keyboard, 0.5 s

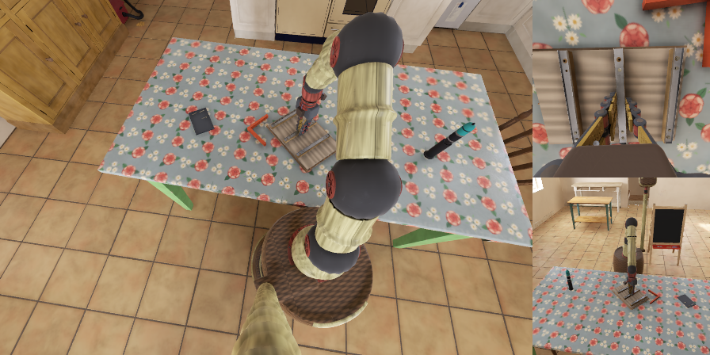R 168 821 617, -3 100 -1, -60 -1 80, 16. Base. Camera 1623, 0 92 40, 100 0 0

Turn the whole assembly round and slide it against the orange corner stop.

> x15
